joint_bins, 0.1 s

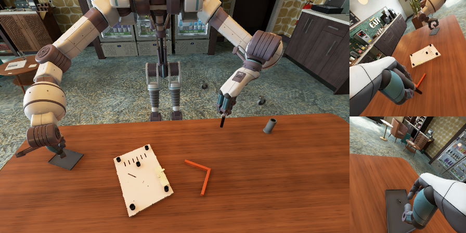R joints 59 48 -64 70 59 -111 165, 614 -521 811, 0 2 -100, -84 -54 -1, 6, tips 24 39 133, 26 77 136, 8 54 93. L joints 44 49 -23 110 71 -82 -18, 630 275 1066, 1 7 -100, -61 79 5, 14, tips 24 -39 153, 35 -81 155, 8 -65 151. Torso joints 555. Base. Camera 1112 38 1487, -73 3 -68, 5 100 -2

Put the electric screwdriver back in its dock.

128 128 128 128 128 128 128 15 128 128 128 128 128 128 128 128 128 120 136 135 129 131 133 127 0 128 128 128 128 128 128 128 128 128 128 128 128 128
